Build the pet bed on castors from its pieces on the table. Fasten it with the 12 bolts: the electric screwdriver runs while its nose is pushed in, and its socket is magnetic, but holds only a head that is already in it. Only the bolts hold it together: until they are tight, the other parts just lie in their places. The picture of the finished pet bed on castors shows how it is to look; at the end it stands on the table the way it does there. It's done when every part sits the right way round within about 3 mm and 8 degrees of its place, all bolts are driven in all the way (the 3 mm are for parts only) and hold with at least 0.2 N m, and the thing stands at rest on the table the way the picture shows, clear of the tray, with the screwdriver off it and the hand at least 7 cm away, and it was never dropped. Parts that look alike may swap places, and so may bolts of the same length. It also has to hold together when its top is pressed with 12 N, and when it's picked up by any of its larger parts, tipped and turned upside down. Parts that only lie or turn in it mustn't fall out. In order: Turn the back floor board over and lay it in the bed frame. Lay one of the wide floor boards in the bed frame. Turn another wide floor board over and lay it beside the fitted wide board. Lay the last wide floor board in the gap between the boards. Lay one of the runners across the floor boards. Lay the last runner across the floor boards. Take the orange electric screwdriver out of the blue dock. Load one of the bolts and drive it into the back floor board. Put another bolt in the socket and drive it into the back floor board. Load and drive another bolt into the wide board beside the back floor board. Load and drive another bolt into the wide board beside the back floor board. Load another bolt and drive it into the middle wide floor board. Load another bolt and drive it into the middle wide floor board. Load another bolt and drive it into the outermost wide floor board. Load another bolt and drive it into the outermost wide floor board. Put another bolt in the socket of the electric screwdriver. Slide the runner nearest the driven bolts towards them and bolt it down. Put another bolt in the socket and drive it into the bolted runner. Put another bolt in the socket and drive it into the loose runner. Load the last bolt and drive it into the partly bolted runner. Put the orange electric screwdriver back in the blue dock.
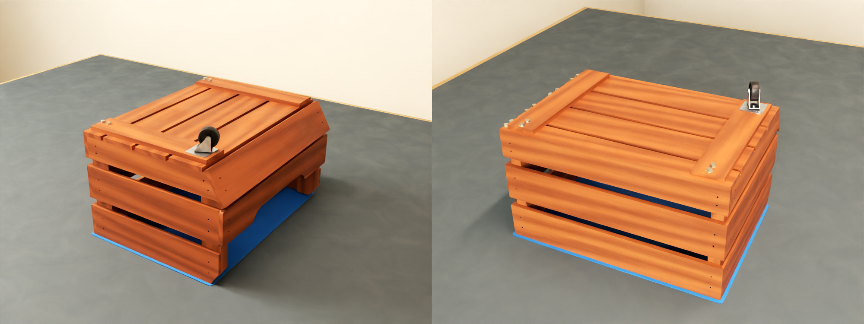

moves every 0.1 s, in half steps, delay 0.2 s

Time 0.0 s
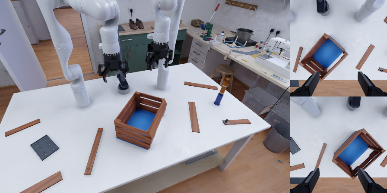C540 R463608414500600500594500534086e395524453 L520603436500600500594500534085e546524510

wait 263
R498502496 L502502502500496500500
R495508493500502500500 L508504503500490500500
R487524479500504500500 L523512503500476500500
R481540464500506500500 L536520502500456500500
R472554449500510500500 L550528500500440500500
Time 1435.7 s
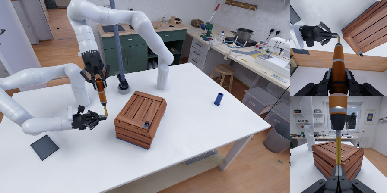C540 R447654391593515533534500406000e312603398 L450602392523587457588499547030e495553466

hold
hold
hold
hold
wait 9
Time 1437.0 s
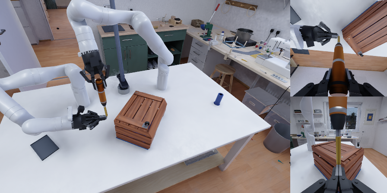C540 R447654391593515533534500406000e312603398 L450602392523587457589499547030e495553466

hold
hold
hold
hold
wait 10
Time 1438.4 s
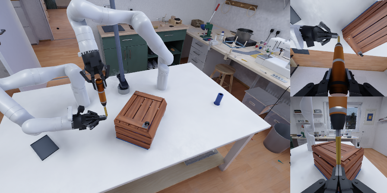C540 R447654391593515533534500406000e312603398 L450602392523587457589499547030e495553466

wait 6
R500500500500500500514
R500500500500500500506
hold
hold
hold
hold
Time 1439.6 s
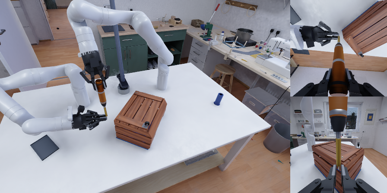C540 R447654391593515534534500406012e312603397 L450603391523588457588500547030e496552466

R500500500
hold
hold
hold
hold
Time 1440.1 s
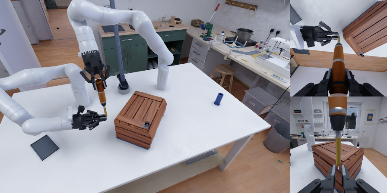C540 R447654391593515533534500406012e312603398 L450603391523588457589500547030e496552466

hold
hold
hold
hold
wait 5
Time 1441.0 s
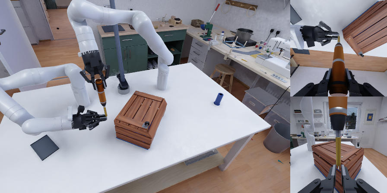C540 R447654391593515533534500406012e312603398 L450602391523588457589500547030e496552466

hold
hold
hold
hold
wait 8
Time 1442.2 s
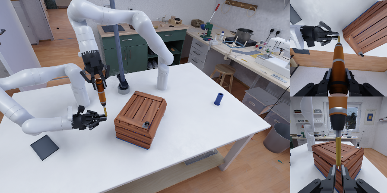C540 R447654391593515533534500406012e312603398 L450602391523588457589500547030e496552466

hold
hold
hold
hold
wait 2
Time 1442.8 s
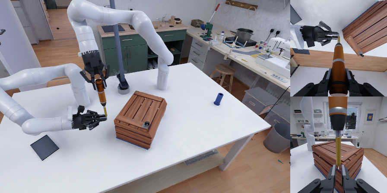C540 R447654391593515533534500406012e312603398 L450602391523588457589500547030e496552466

hold
hold
hold
hold
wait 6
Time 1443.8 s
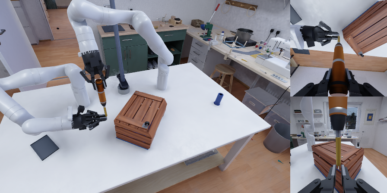C540 R447654391593515533534500406012e312603398 L450602391523588457589500547030e496552466

hold
hold
hold
hold
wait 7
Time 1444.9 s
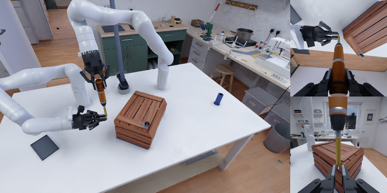C540 R447654391593515533534500406012e312603398 L450602391523588457589500547030e496552466

hold
hold
hold
hold
hold
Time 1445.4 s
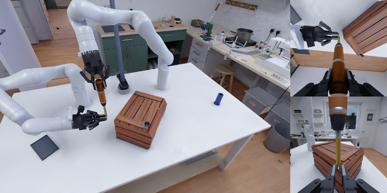C540 R447654391593515533534500406012e312603398 L450602391523588457589500547030e496552466

hold
hold
hold
hold
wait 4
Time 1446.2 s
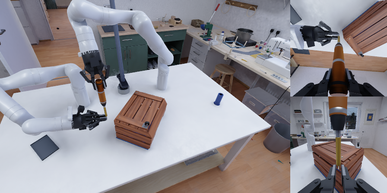C540 R447654391593515533534500406012e312603398 L450602391523588457589500547030e496552466

hold
hold
hold
hold
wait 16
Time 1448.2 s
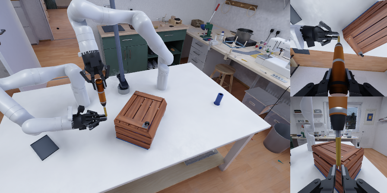C540 R447654391593515533534500406012e312603398 L450602391523588457589500547030e496552466

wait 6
R498500498e502494500
R492498497
R481498492
R468498488500500500538 L502496502
R451494482 L515490504
R439492477 L531486508
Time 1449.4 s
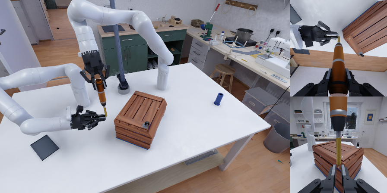C540 R445654391593515533534500406012e312602399 L450602391523588457589500547030e496552466

R426490471 L550486514
R422490471 L561492519
R428490473 L554500515
R443490479 L537510509
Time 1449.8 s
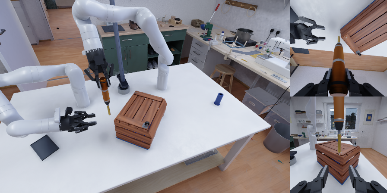C540 R430652385593515533534499406050e306599407 L458601394522587457589500546030e507544470

R464494486 L517514506
R483498492 L508508501
hold
hold
